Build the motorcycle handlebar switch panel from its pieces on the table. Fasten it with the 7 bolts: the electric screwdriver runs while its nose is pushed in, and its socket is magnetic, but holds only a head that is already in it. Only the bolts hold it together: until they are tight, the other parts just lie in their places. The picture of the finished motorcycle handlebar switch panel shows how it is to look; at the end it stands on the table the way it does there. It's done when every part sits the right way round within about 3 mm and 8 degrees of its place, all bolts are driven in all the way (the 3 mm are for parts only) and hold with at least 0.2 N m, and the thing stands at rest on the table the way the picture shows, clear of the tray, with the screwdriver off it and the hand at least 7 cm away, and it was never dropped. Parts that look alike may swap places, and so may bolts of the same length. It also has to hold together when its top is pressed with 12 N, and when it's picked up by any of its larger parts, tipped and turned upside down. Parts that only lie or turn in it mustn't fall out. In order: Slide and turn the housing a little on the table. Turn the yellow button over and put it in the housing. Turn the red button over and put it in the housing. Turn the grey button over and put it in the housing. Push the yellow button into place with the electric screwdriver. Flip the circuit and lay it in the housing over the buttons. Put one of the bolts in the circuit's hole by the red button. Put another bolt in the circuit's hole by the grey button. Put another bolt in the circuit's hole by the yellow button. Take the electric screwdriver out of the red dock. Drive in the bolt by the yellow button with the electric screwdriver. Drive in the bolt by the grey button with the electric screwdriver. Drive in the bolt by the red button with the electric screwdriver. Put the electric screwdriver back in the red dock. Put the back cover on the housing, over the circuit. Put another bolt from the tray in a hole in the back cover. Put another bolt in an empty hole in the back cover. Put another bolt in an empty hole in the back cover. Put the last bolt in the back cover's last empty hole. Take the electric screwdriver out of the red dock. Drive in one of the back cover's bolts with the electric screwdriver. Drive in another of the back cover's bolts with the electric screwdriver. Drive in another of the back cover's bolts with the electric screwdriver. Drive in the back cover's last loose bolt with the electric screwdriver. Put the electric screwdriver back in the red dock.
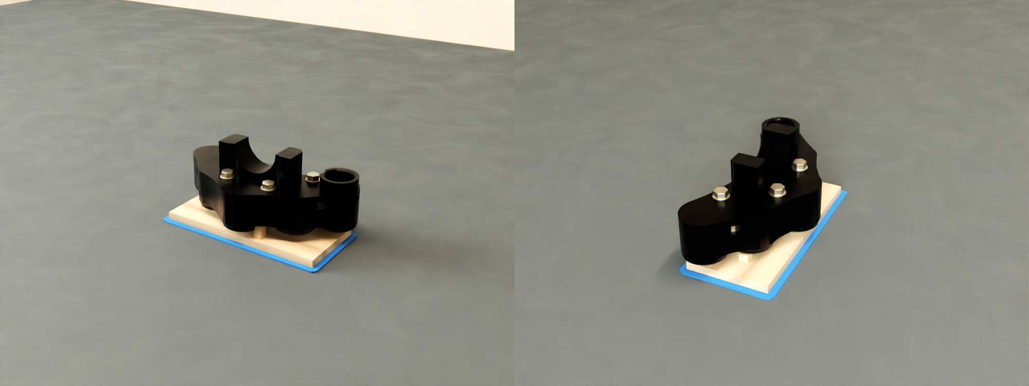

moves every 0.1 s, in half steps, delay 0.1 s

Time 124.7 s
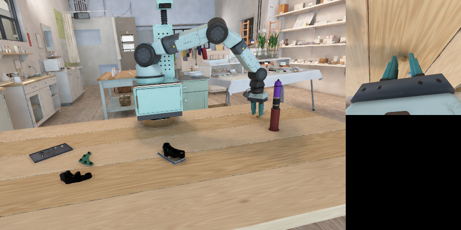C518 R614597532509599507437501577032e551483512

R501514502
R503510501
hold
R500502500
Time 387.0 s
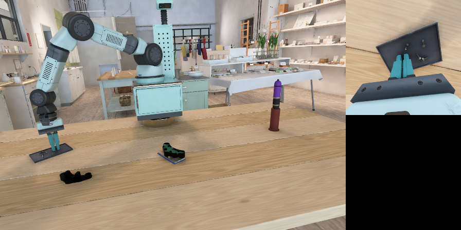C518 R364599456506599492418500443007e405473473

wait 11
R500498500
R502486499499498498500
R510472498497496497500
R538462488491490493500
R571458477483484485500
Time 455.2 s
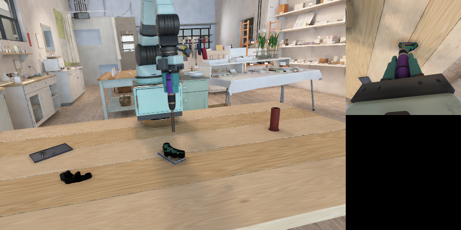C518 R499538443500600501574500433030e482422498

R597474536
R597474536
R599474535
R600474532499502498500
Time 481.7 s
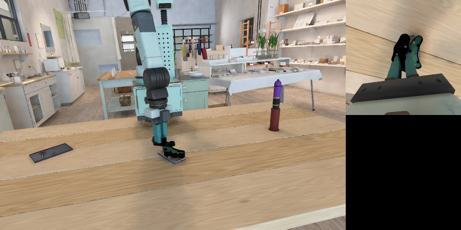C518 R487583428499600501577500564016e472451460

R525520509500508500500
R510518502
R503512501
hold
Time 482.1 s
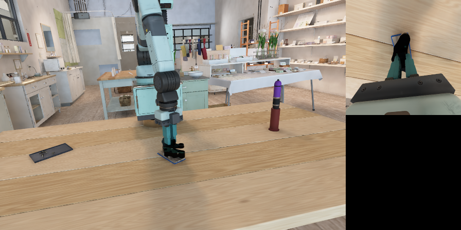C518 R491587430499600501580500560016e476454459

R499500498
hold
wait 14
R500504500
R502510499
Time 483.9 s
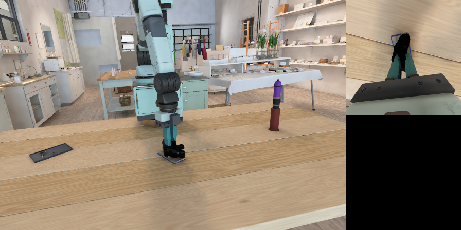C518 R491587429499600501580500560016e476454458

R502514499
R502514499
R501512502
R501508502
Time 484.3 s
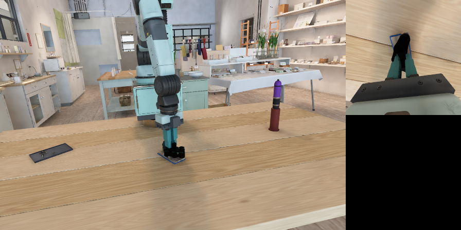C518 R492590429499600501580500560016e477456457

hold
R500500500
R500500500
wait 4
R500500500500500500515
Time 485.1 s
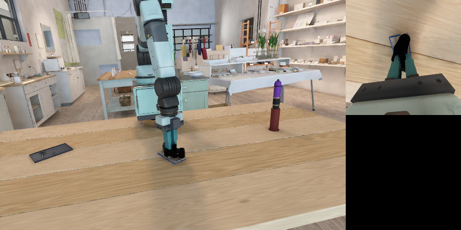C518 R492591430499600501580500560016e477457457

R500500500500500500514
hold
hold
R500496500
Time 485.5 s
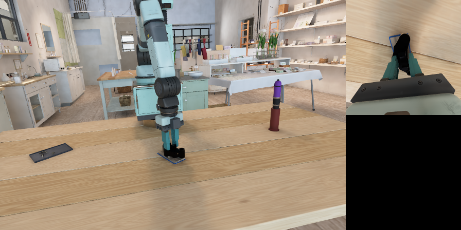C518 R492591429499600501580500560030e477457457

R500488500
R500480500
R500474500
R500476500
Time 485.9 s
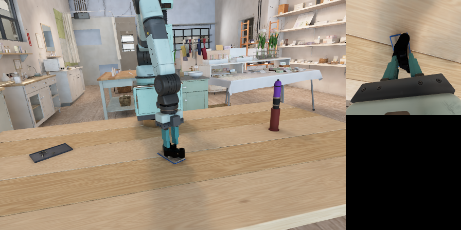C518 R492587430499600501580500560030e476454458

R500482500497500499500
R500490500
R500496500500500500500
hold
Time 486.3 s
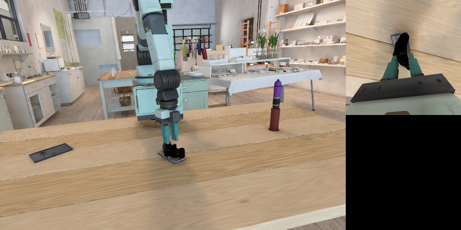C518 R492584429500600500580500560030e475452460

hold
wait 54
R497498499500500500486
R489490500500498500500
R473482503500496500500
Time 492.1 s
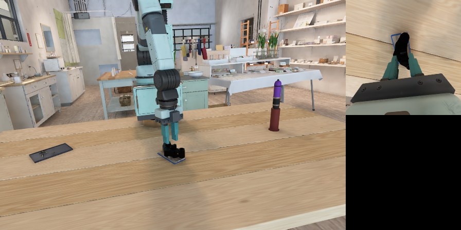C518 R491584429500600500580500560018e475451460

R444480506500492500500
R417484508500490500500
R399488512500488500500
R394494516500486500500
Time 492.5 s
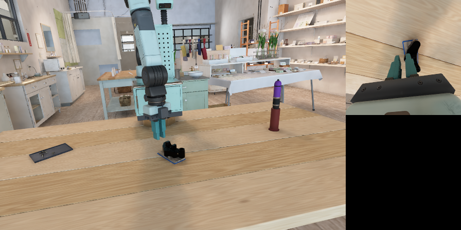C518 R473580432500600500575500567016e463447463

R397496517500486500500
R397496517500486500500
R396494515500486500500
R400496514500486500500
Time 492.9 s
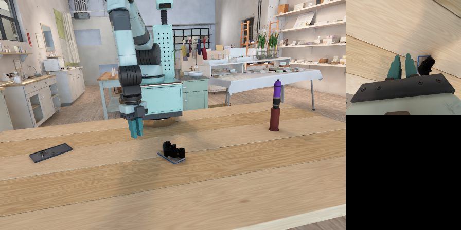C518 R451579435500600500567500574016e446445467

R398496514501486502500
R398498514501486502500
R392502512500486500500
R399504512500488500500
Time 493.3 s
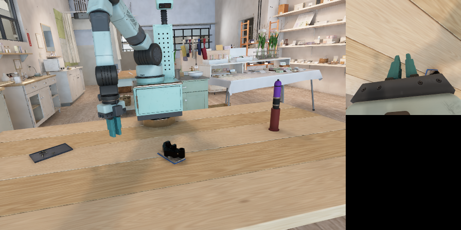C518 R432579438500600500560500580016e430446473

R397506512500488500500
R397508512500486500500
R398514514500486500500
R396516515498486501500
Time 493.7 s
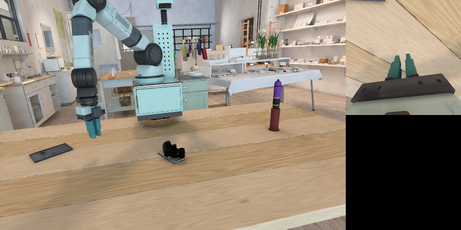C518 R411581441500600501552499585016e414450480

R394516516498486501500
R398514514500486500500
R395514513500486500500
R397516512500488500500
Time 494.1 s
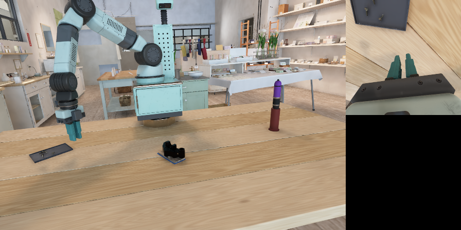C518 R386584445500600500542500591016e400458489

R397518512499488503500
R400518514499488503500
R408518512500488500500
R420518511500490500500
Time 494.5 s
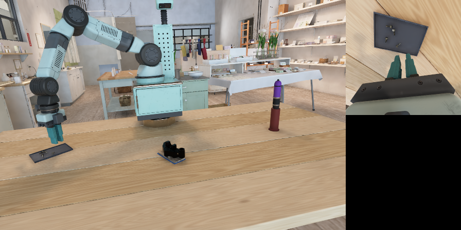C518 R369588448500600500535500594016e390467496

R434522508500492500500
R455522506500494500500
R477520503
R490516502499498503500
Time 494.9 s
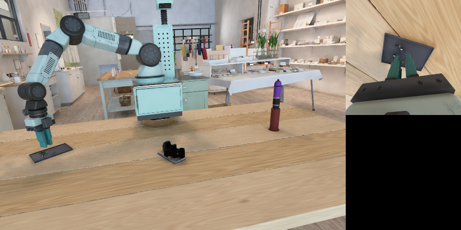C518 R358592449501600500531499595016e386475499

hold
R500504500500500500500
hold
hold
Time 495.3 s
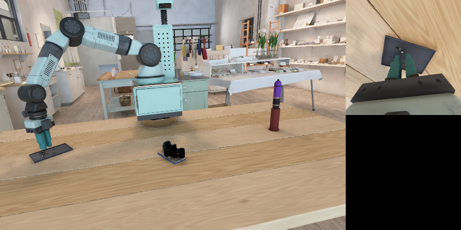C518 R358593449500600500530500595016e386476498

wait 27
R500500500500502500497
R500504500500506500500
R499508498500512500500
R501512497500518500500e498510496
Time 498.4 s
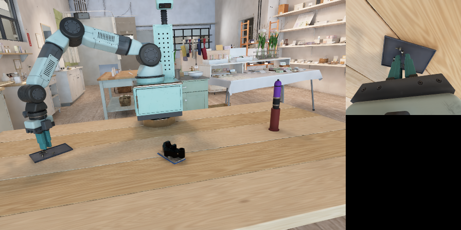C518 R358594449500600500534500594013e386476498

R501514497500520500500
R499516498500518500500
R499516498500512500500
R499516498500508500500
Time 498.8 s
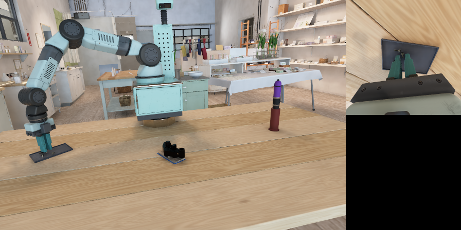C518 R358597449500600500546500589013e385479497

R500514500
R500510500
R500506500
R501504502
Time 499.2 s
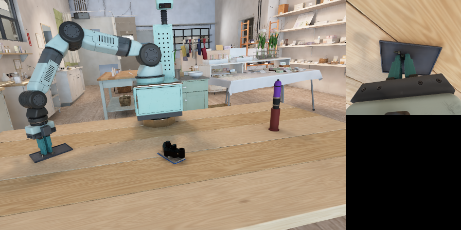C518 R358600448500600500547500588013e385480496

hold
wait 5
R498500501
hold
hold
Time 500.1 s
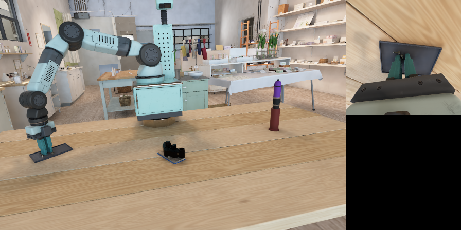C518 R358600449500600500547500588013e385480496

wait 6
R500498500498500501497
hold
hold
R500500500500500500497
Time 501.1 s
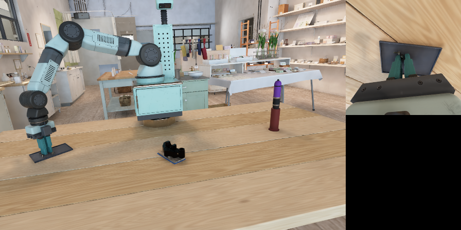C518 R358599449500600500547501588010e385480496

hold
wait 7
R500498500
R503488501
R509482505
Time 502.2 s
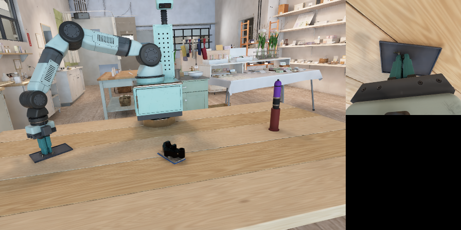C518 R358599449500600500547500588008e385479496

R521484513
R530492520
R530496520
R525500518
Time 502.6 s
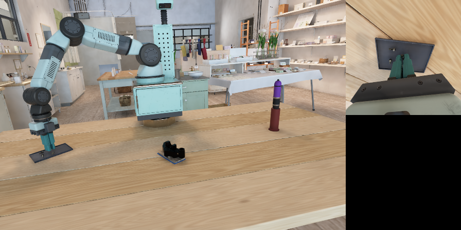C518 R362596452500600499547501588008e387473497

R520504516
R514508514
R507512506
R503512503
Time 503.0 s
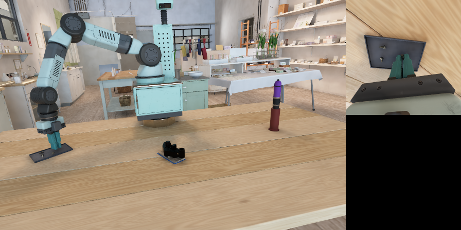C518 R366598455500600499547501588008e388472497

R500510500
R500506500
R500504500
hold
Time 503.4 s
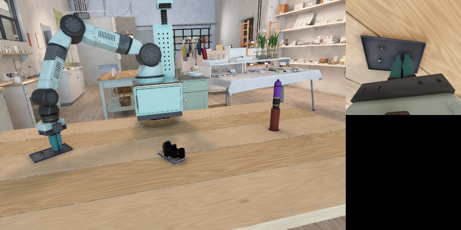C518 R366599455500600500547501588008e387473497

hold
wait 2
R500500500500500500505
hold
hold
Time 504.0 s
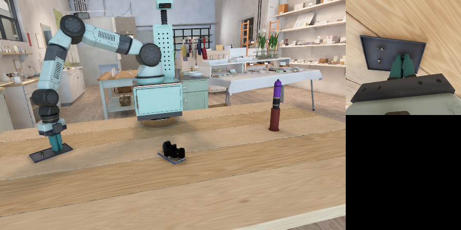C518 R366599455500600500547501588013e387473497

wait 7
R500498500
R500488500501500502500
R500476500504500505506
R500474500507498512500
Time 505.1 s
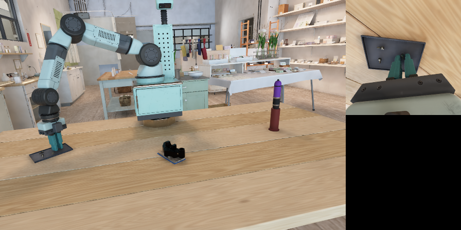C518 R366596455497600501547500588015e389471496

R500478500511498521500
R500488500511500521497
R500492500509500516500
hold
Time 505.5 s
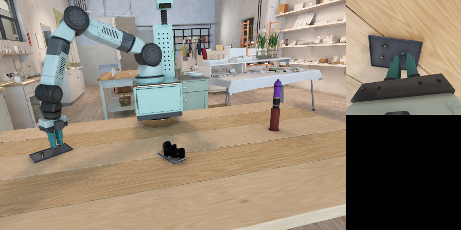C518 R366594455485599507547500588017e397466486

R500498500502500504500
hold
hold
hold
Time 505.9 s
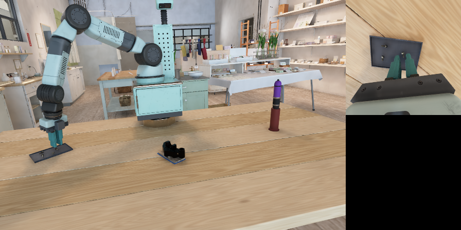C518 R366594455484598508547500588017e398465485

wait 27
R498500501
R492504506500502500500
R482510510499504498500
R478514514
R477514512500502500500
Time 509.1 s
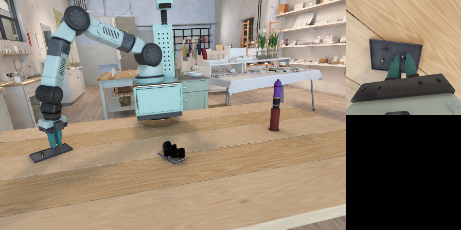C518 R363595457485599508548500588017e396467487

R486514508
R493516503500502500500
R498512501
R500508500
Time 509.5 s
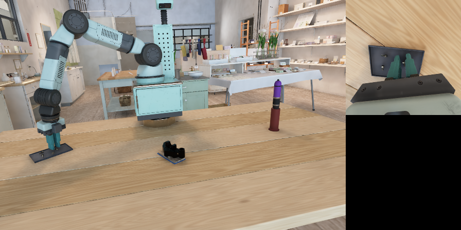C518 R361598458485598508549500587017e394470487

hold
R500502500
hold
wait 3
R500500500500500500493
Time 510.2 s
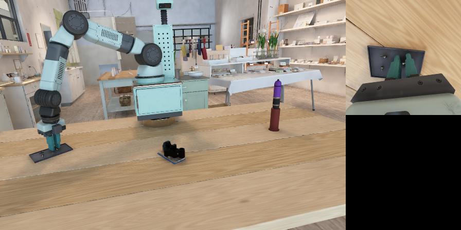C518 R361599458485598508549500587017e394470486

hold
R500500500500500500496
hold
R500500500500500500497
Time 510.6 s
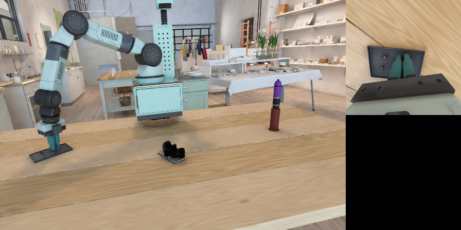C518 R361599458485598508549500587008e394470486

hold
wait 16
R502490499
R504476498501502502500
R524466495505512507500
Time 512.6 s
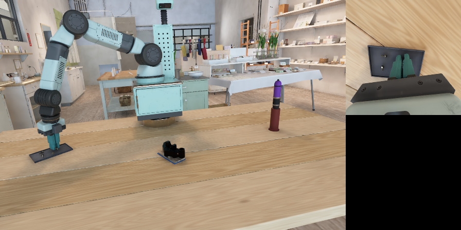C518 R362597457484598509550500587008e395469487

R553462491511526515500
R578464489515538522500
R595468489521546524500
R602474490525550524500e604494422
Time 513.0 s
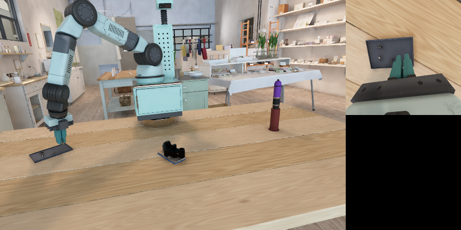C518 R379589455475593526572500569008e414461471

R608474490527552523500
R608474490530554520500
R616472489533554517500
R615476485534554514500
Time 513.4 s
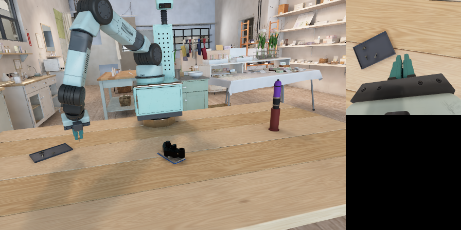C518 R398584453476583551591501541008e431464459

R615480480535554511500
R616482476535554507500
R620484470538554504500
R618488466539554499500
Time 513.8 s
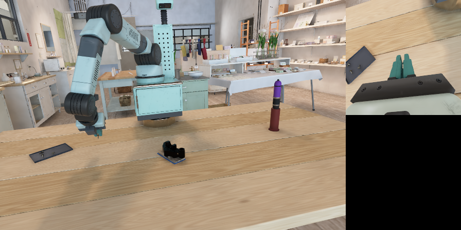C518 R425579447499563578600501500008e439475451

R619494464539556495500
R618494460537556491500
R618494455537556489500
R614496451535556485500
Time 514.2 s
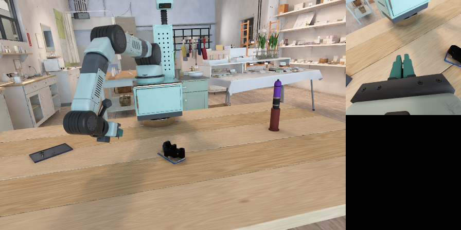C518 R446578439529544585594501467008e441494446

R613498444534556482500
R608500442530554479500
R606500443528554478500
R594502450523548477500
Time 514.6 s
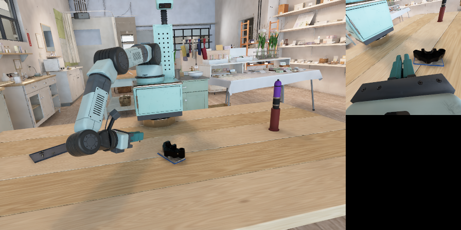C518 R469578428564520574576501435008e441513445

R582504457519542479500
R568510472513532484500
R555516486508524488500
R540520497503514492500
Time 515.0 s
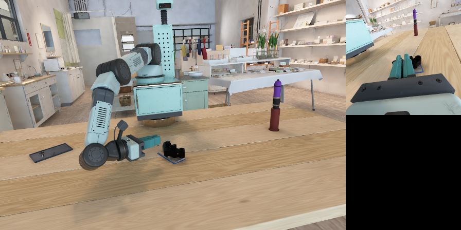C518 R484579422580505559559501419008e442521446

R525518503
R512510504
R505506502500502500500
hold
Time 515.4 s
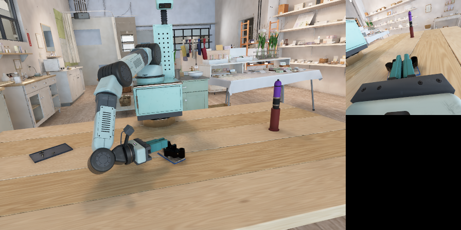C518 R487582423582503557557501418008e442522446

hold
hold
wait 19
R507500506
R515500509
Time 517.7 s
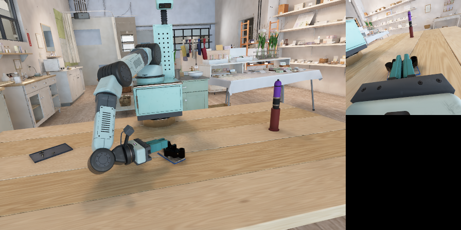C518 R488582423582503557557501418008e442522446

R520502511
R520506511
R515510509
R509512505
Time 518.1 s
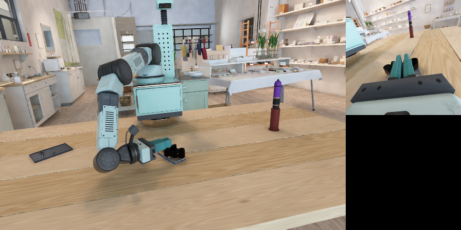C518 R491583425582503557557501418008e443520446

R503510503
R500506500
R500504500
hold
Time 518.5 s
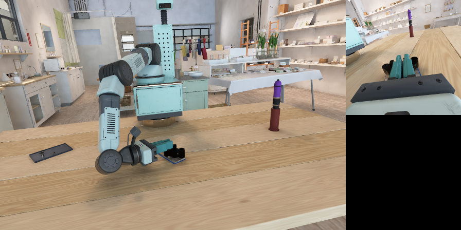C518 R492585425582503557557501418008e444522446

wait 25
R500502500
hold
R500504500
hold
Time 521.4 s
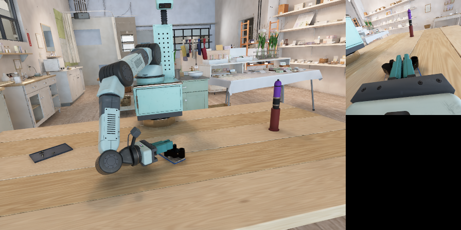C518 R492585425582503557557501418008e444522446

R500502500
R501502497
R502504499
R500504500
